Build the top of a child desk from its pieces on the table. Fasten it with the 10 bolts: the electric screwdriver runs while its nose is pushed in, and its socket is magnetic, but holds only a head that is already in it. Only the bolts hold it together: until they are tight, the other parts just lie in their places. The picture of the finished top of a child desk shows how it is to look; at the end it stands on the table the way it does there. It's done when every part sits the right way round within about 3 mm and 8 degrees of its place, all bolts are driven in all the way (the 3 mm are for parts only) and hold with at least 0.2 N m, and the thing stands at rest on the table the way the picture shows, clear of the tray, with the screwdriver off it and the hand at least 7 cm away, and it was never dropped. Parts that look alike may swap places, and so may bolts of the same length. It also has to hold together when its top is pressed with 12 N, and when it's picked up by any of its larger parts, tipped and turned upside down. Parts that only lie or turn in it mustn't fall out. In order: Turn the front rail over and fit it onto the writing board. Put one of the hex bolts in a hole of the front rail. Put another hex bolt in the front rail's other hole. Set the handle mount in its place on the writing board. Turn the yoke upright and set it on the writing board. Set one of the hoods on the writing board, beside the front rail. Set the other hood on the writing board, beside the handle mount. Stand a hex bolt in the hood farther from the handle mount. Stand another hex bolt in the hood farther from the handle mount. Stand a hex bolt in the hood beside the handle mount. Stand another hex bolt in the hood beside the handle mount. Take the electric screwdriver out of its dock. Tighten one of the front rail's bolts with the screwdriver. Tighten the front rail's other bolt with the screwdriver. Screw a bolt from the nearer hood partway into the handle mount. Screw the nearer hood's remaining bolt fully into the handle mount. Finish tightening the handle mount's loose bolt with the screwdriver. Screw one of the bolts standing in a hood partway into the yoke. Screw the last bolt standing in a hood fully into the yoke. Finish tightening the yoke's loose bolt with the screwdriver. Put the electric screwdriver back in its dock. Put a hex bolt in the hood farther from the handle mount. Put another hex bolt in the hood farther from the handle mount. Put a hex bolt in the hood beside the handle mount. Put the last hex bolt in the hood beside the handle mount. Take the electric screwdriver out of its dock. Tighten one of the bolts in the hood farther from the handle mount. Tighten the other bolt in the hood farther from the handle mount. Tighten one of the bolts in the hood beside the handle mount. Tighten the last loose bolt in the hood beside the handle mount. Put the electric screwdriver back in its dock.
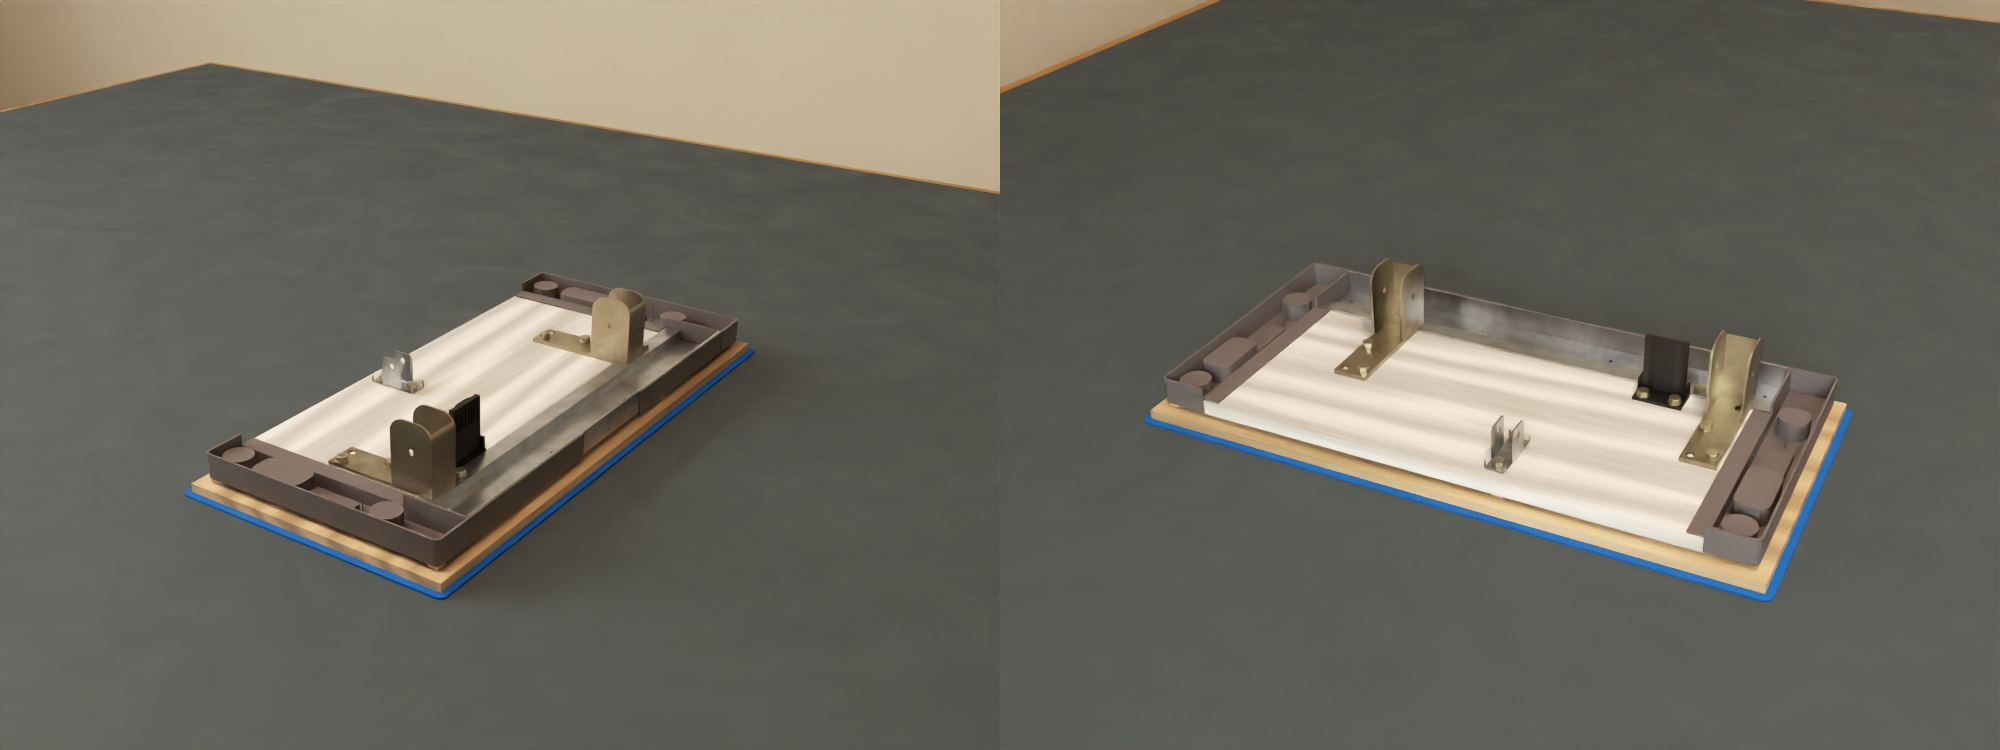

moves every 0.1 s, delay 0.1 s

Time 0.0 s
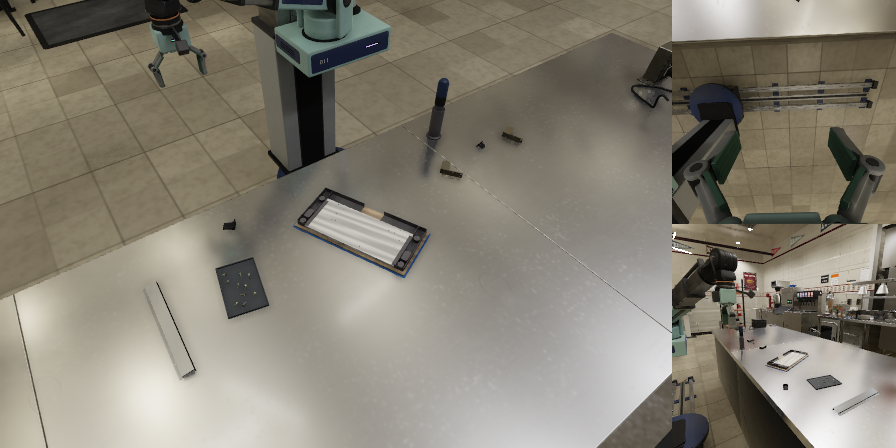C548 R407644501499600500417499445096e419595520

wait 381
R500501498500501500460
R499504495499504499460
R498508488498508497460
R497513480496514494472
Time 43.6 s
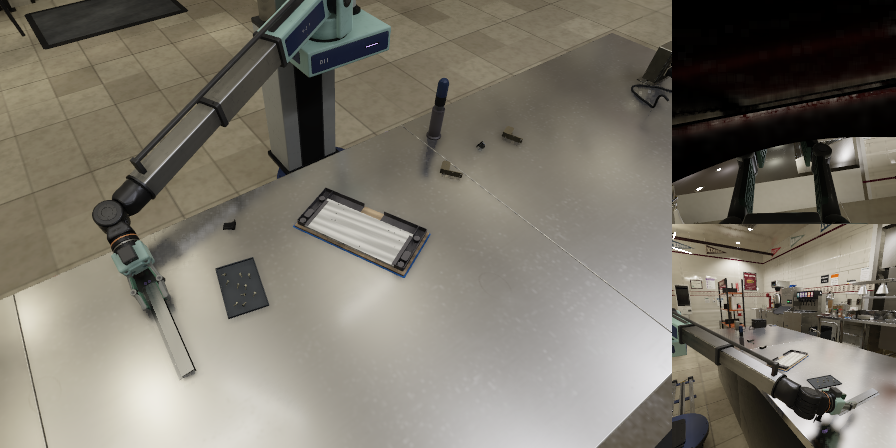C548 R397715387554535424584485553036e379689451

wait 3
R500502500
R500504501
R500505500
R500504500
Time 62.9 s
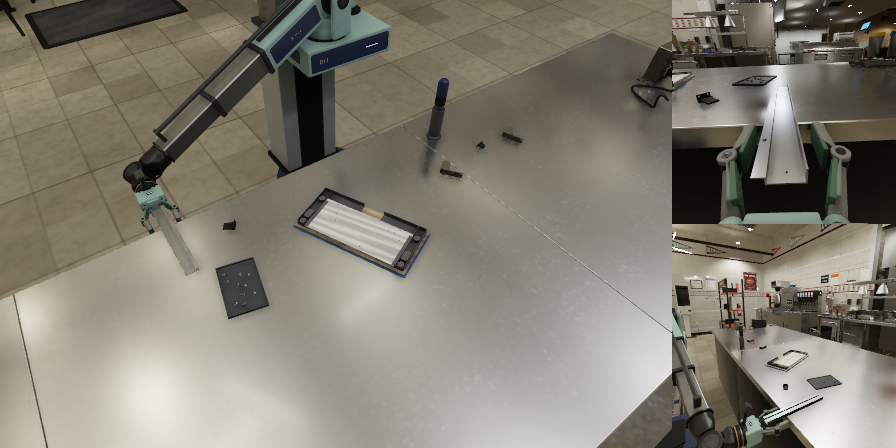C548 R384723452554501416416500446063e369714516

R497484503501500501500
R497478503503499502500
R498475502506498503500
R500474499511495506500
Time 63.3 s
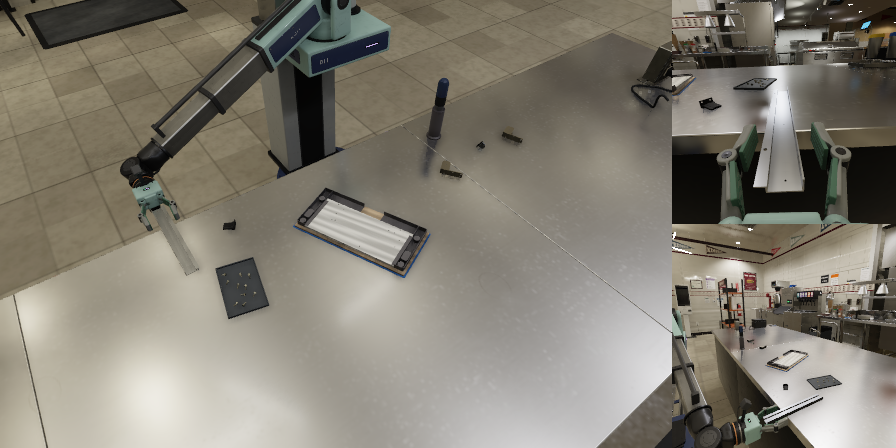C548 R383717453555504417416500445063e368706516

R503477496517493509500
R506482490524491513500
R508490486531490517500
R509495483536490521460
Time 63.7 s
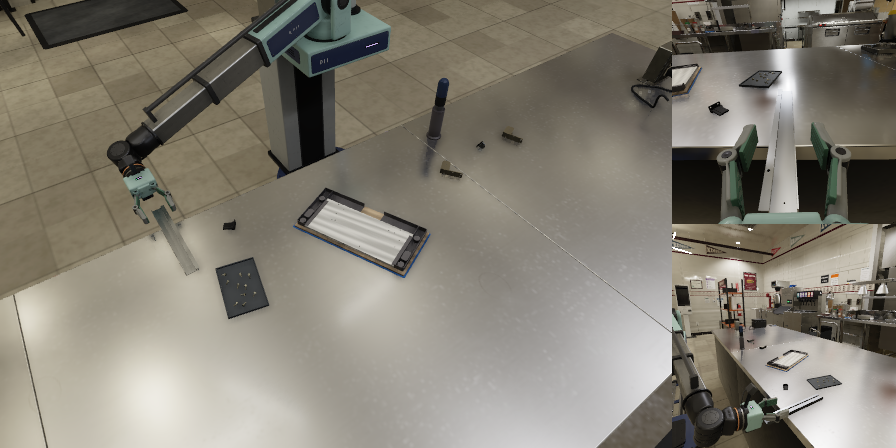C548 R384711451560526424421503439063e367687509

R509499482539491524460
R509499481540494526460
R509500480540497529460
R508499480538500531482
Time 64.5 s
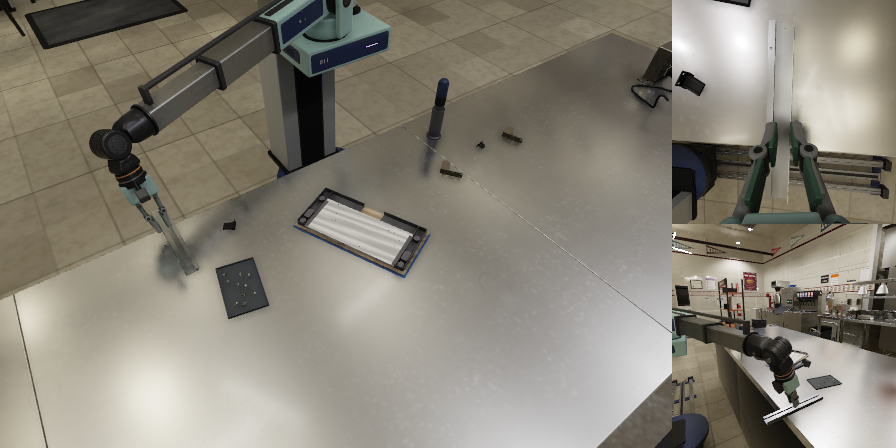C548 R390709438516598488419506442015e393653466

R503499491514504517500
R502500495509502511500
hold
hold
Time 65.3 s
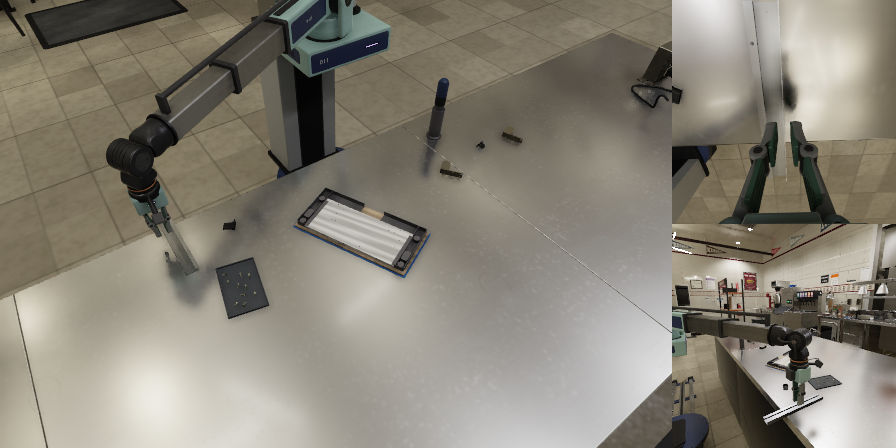C548 R391709435499600500417499445015e402651457

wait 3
R500501500500500500496
R500503500
R500507499
R501512499
R501517500500499500500
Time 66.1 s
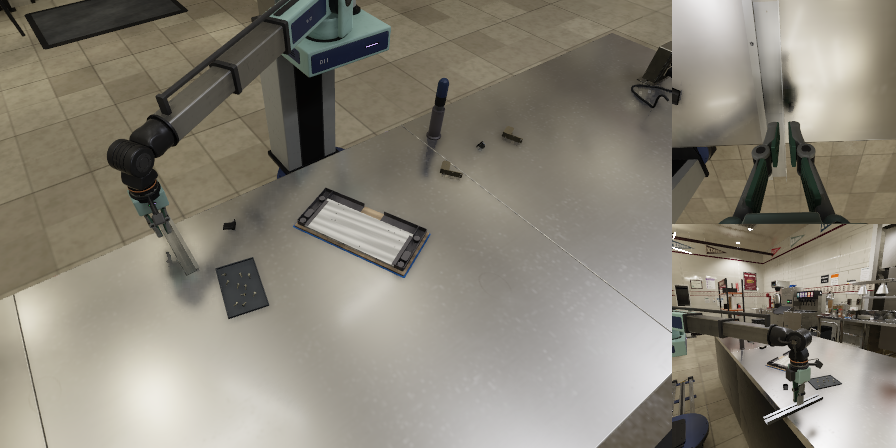C548 R391711435499600500417499445011e402653457

R501518500
R500516500
R500512499
R500509500
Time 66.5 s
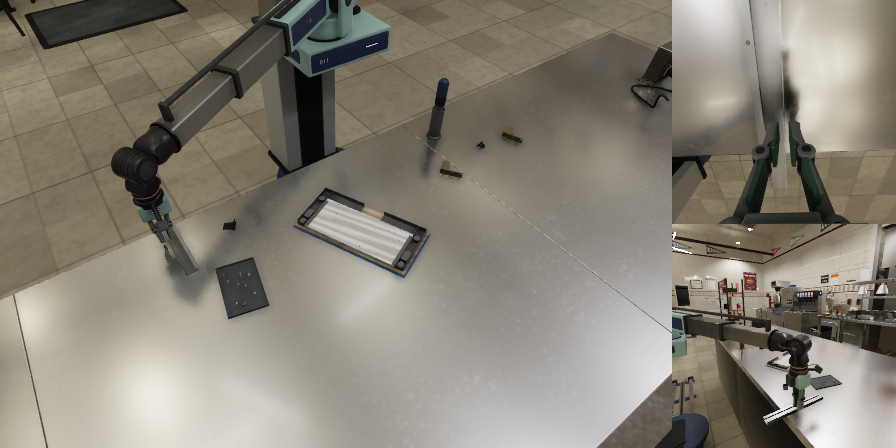C548 R391716435499600500417499444011e402658457

hold
hold
hold
R500500500500500500489
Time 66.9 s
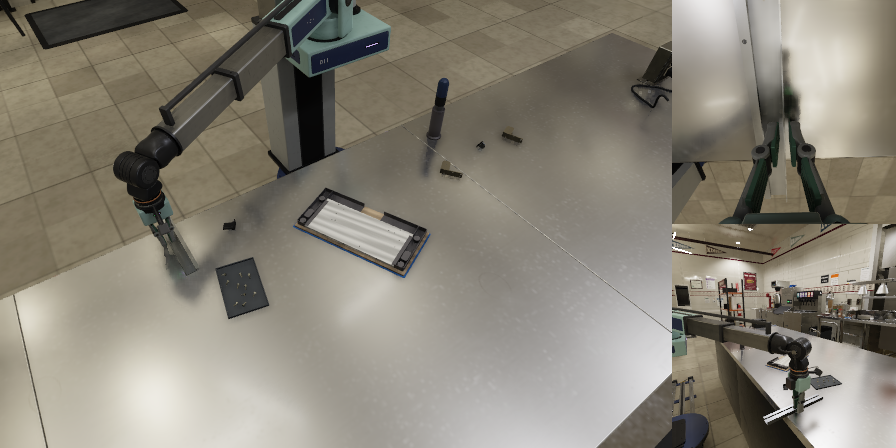C548 R391717435499600500417499444011e402659457

hold
hold
hold
hold
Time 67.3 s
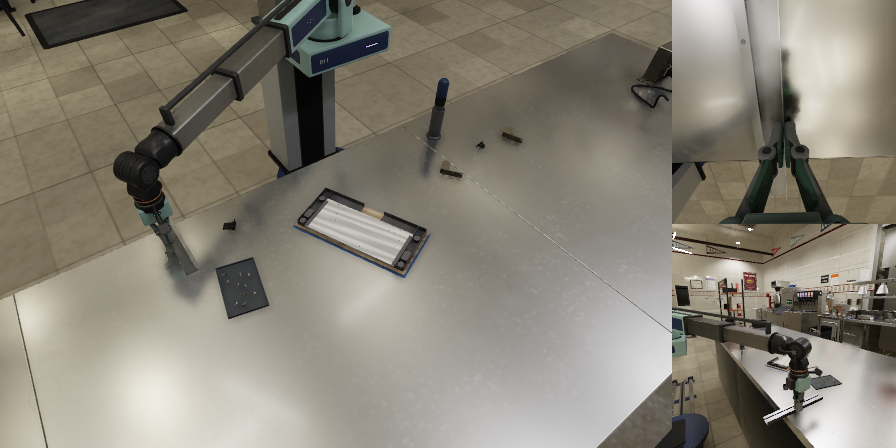C548 R391717435499600500417499444000e402659457

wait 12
R500499500
R500497500
R502494500500501500500
R506490501500504500500
R514488503500508500500
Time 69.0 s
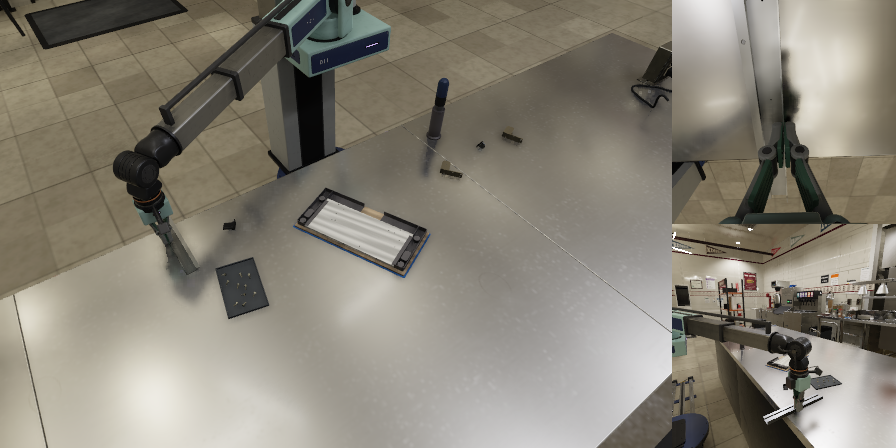C548 R392716435499600500417499444000e403657457

R523487505500514500500
R534487507500520500500
R545488508500527500500
R554490509500532500500
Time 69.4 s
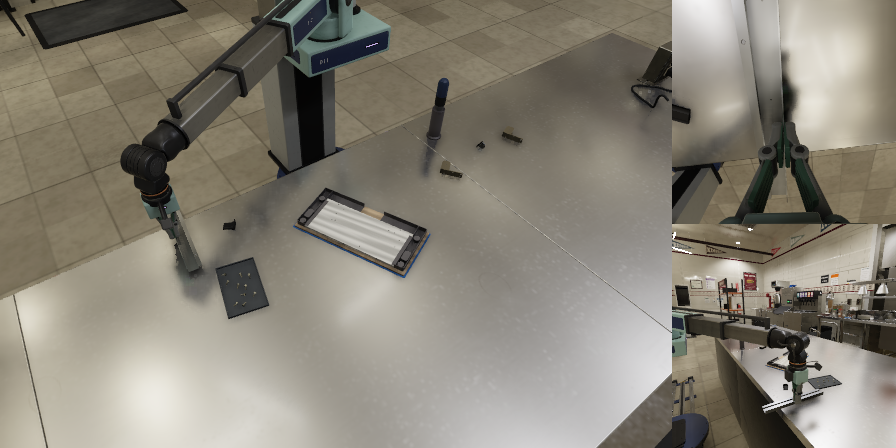C548 R400712437499600500408499460000e412654460

R560491510500536500500
R563493511501537499500
R564493511500538499500
R565494511500538499500
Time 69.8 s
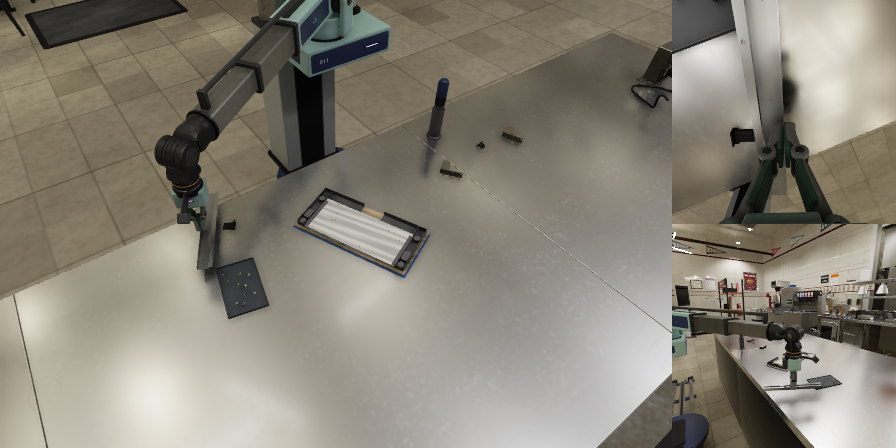C548 R420709440499600500400499500000e431651464

R565494512500539500500
R565494512501538500500
R564494511500538500500
R564495510500538500500
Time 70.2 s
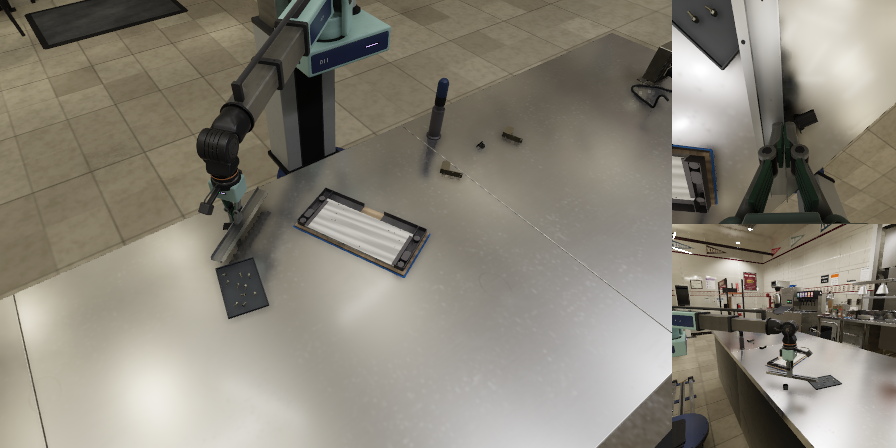C548 R442707444499600501410499543000e451649468

R564495510500538499500
R564495511500538499500
R564495511500537499500
R564495511500537500500
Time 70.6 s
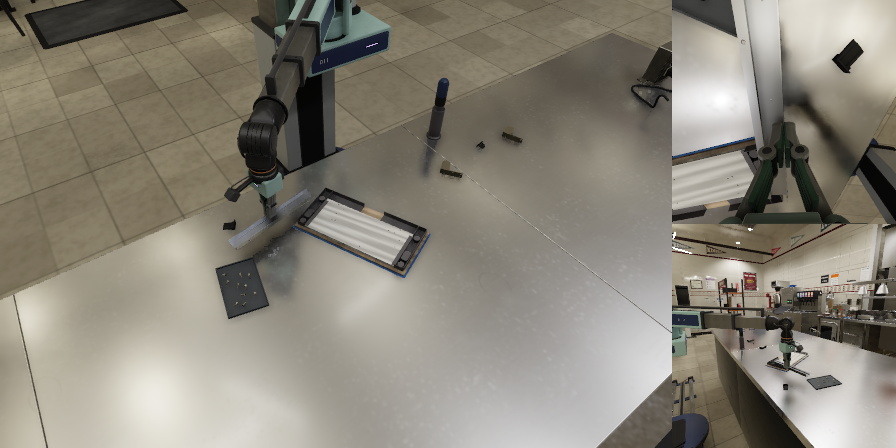C548 R466705448500600500441500581000e469648472

R565494511500537500500
R565494511500537500500
R565493511500537500500
R565494512500536499500
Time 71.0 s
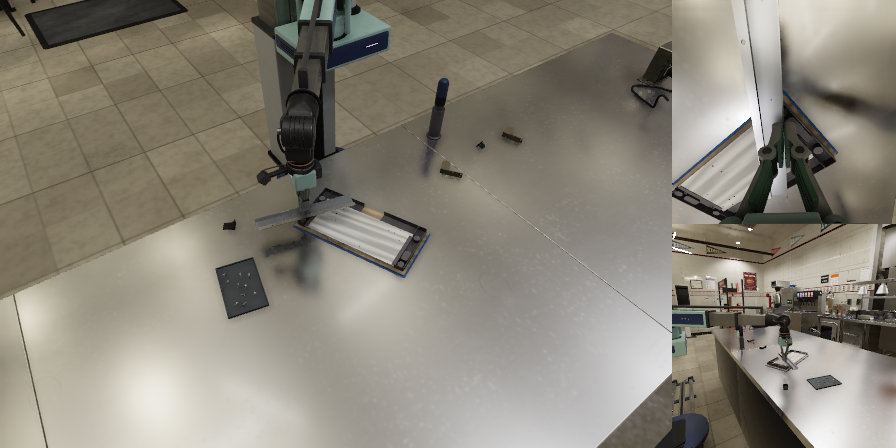C548 R485704451499600500475500597000e489646476

R564493512500536499500
R563494511500536499500
R561495510500535500500
R556498510500532500500
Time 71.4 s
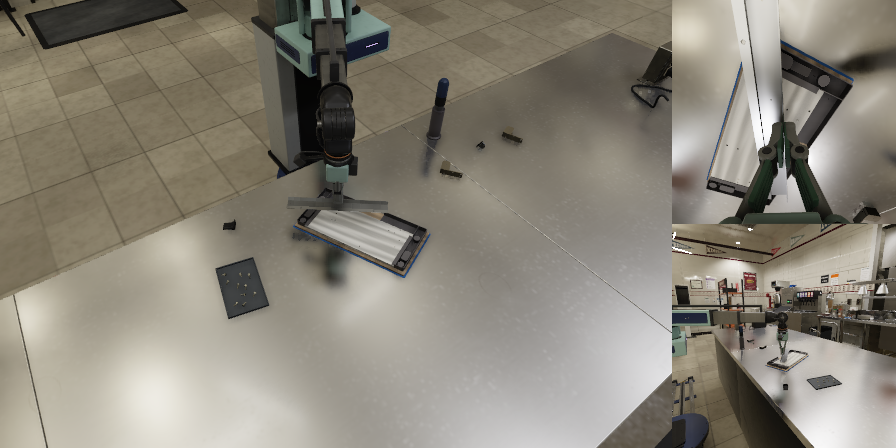C548 R509701455500600500522500597000e507644480

R548501509500527500500
R538505507500521499500
R527508505500515499500
R517509503500510500500
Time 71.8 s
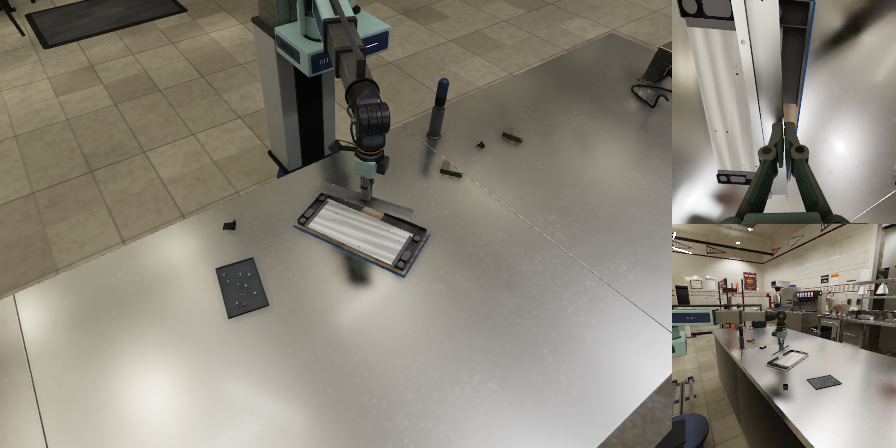C548 R524702458500600500548500588000e519645482

R509509502
R503507500
hold
R500502500
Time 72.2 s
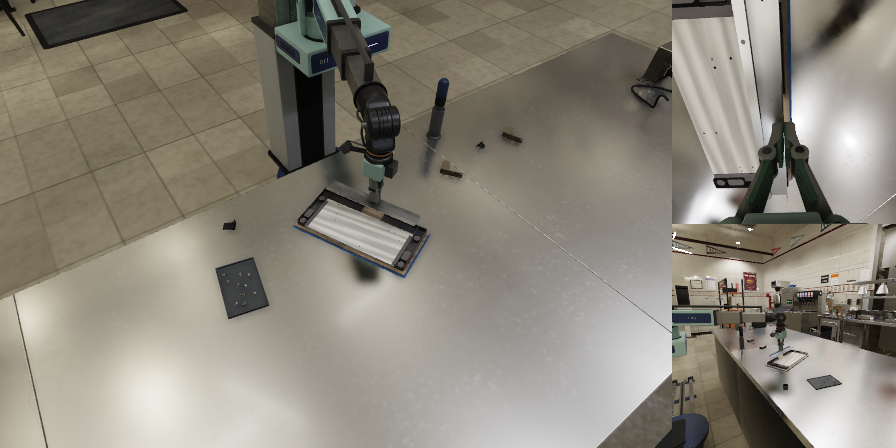C548 R526705458500600500552500586000e521648483

hold
hold
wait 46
R500503500499500499500
R500507499
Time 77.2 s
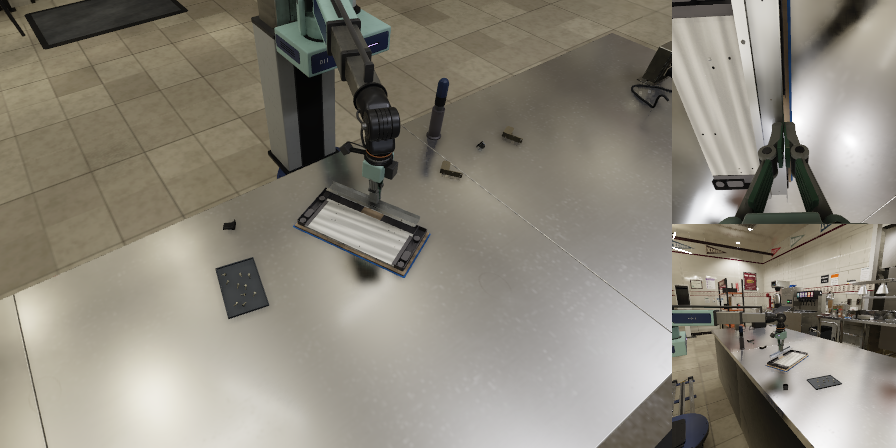C548 R526705458500600500552500586000e521648483

R501512499498500498500
R501515499498500498500
R500514500
R499511500499500499500
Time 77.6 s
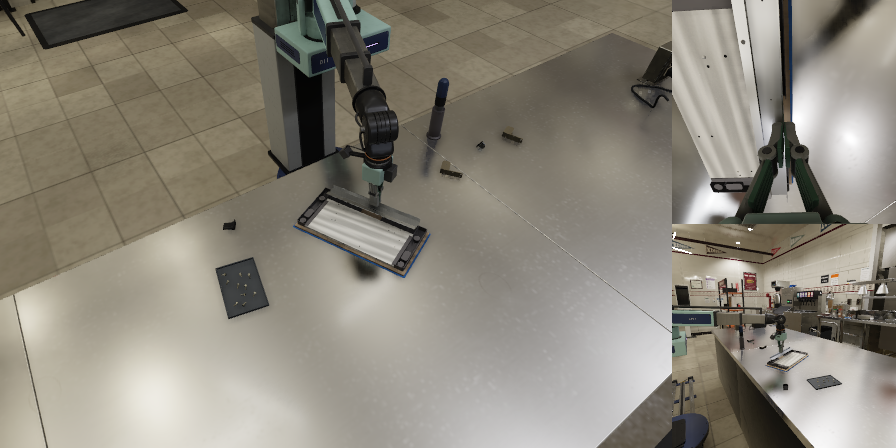C548 R526709458502600498552501586000e520652484

R499506500
R498503501
R498502501
R498501501
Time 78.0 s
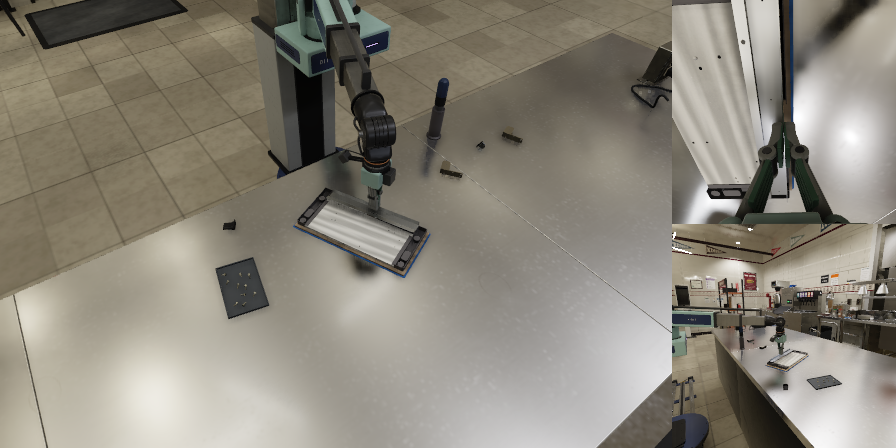C548 R526711458502600497552501586000e519653484

R499501501
R499502501501500501500
hold
R499503501501501502500
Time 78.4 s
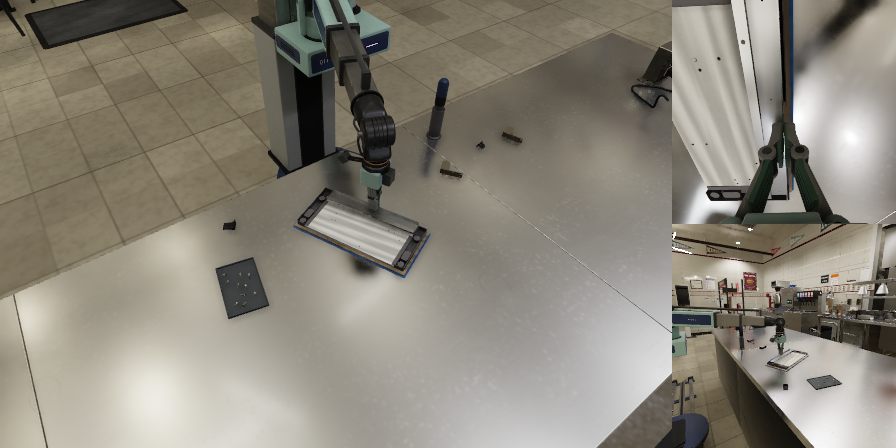C548 R526712458502600498552501586000e520654484

hold
R500502502
hold
R501501503
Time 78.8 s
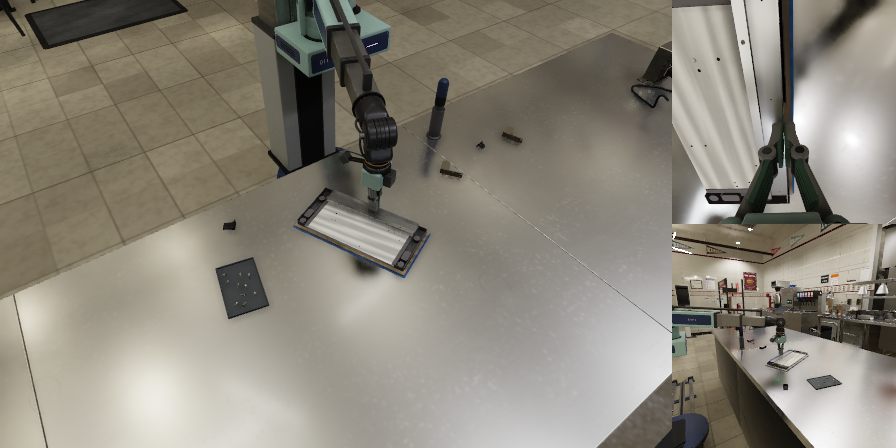C548 R526712458500600498552501585000e520654484

hold
hold
hold
R500500501
hold
R500500501
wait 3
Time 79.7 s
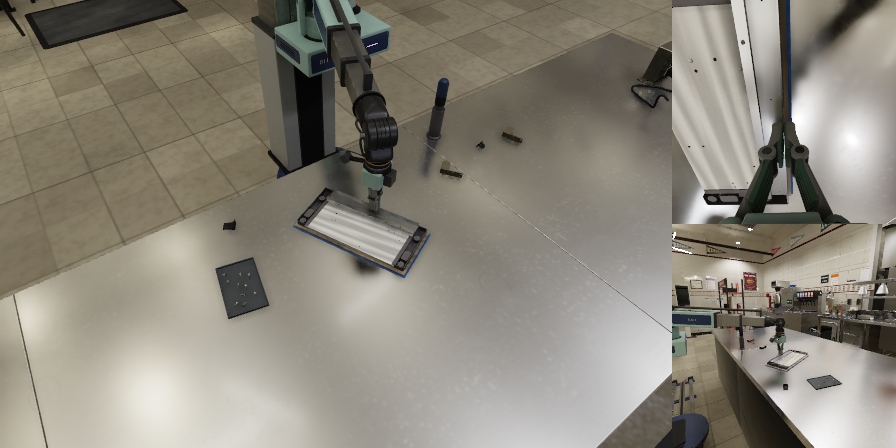C548 R526713459500600498552502585000e521654484

R500501501
hold
R500503501
R500505500
R500506500
R500506500500500500500
R500505500
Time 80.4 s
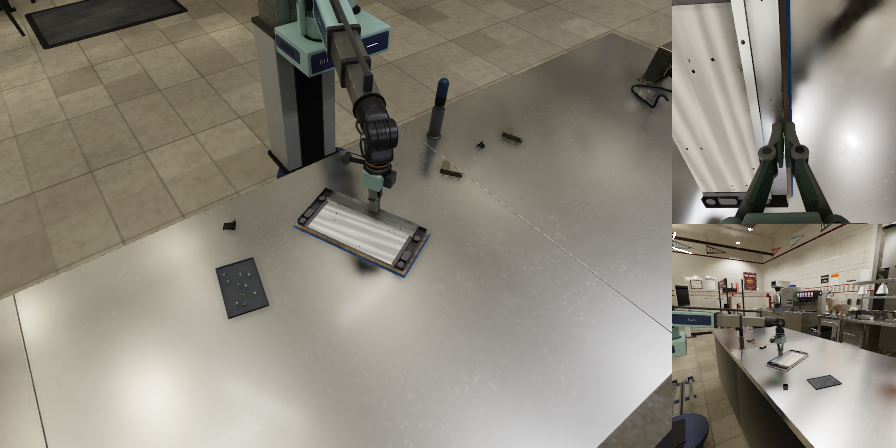C548 R526714459500600498552501585000e521656484

hold
R500502500
hold
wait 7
R500502500500500499509
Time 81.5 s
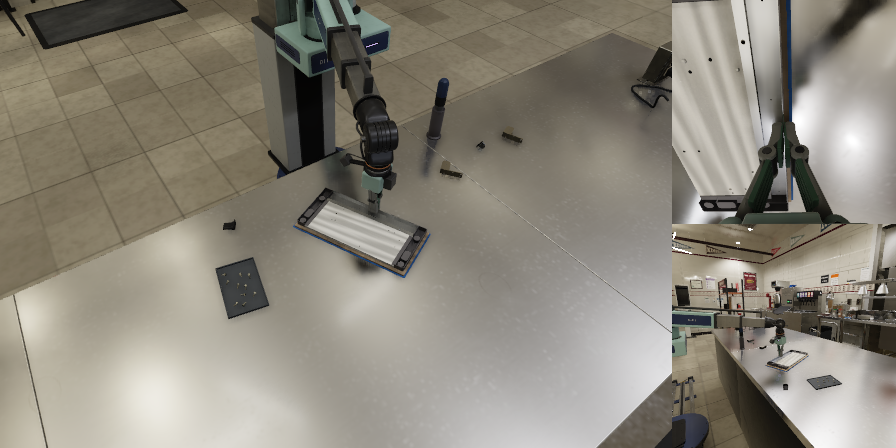C548 R526715459500600498552502585000e521656484

hold
R500500500
R500496500500500500500
R500492500
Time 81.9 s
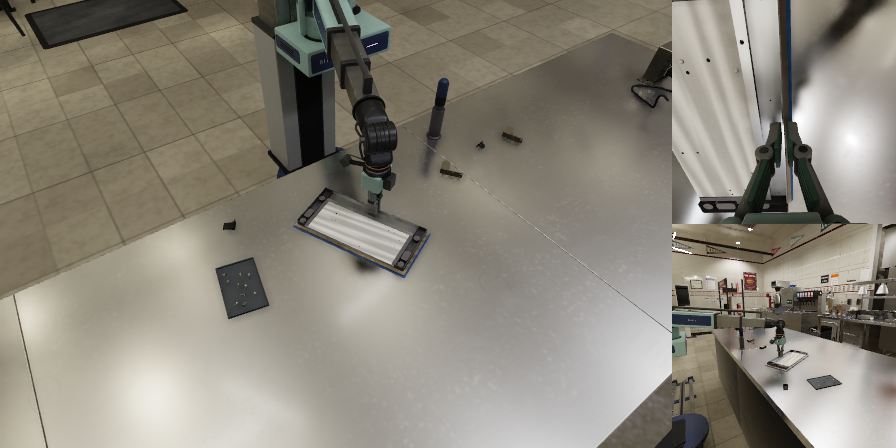C548 R526715459501600498552501585005e521656484

R500486500
R500482500
R500482500
R500487500
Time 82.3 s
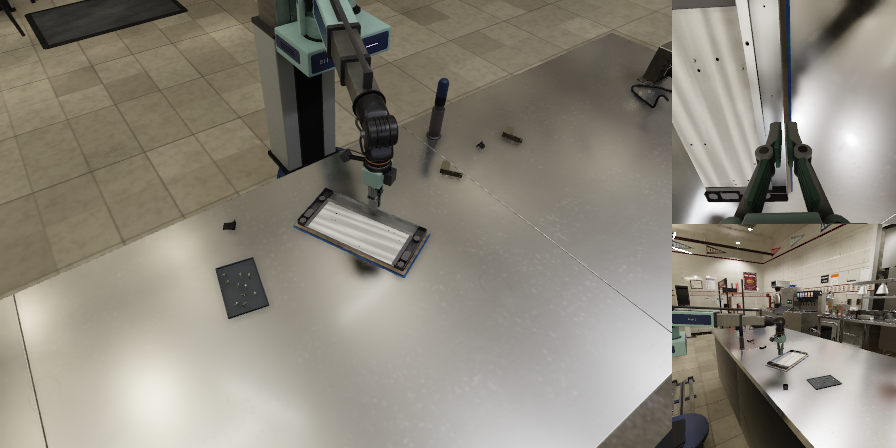C548 R526710459500600498552501585005e521652484

R500492500
hold
hold
hold
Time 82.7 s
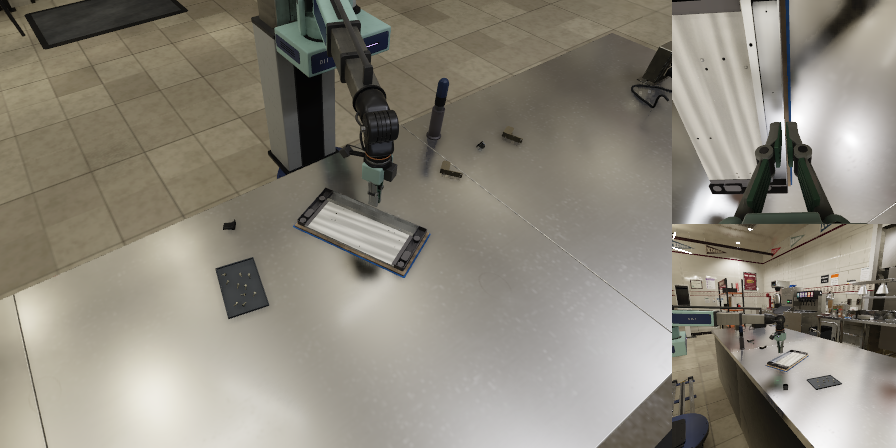C548 R526708459500600498552501585005e521650484

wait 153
R499500499500500500506
R495500497499501498500
R488500493499501495500
R479500488497502491500
R470501482496502487500
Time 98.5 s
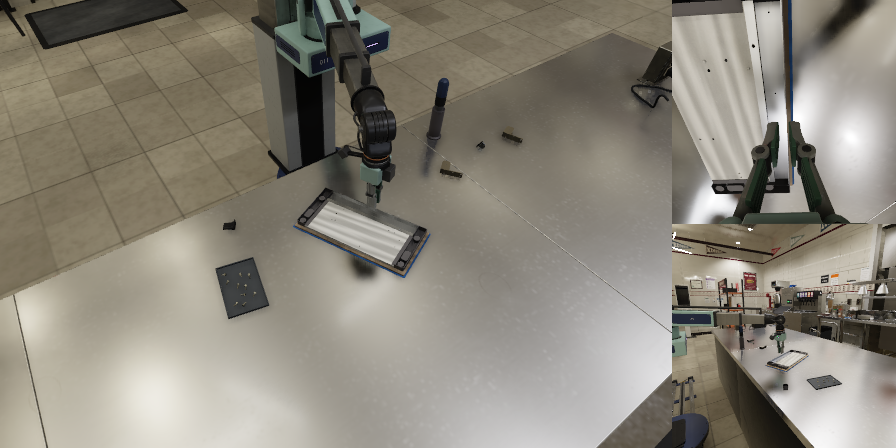C548 R524708457503600498553500585011e516650483

R461501477494503484500
R453501472492504481500
R447501469490505479500
R443501467488506478500
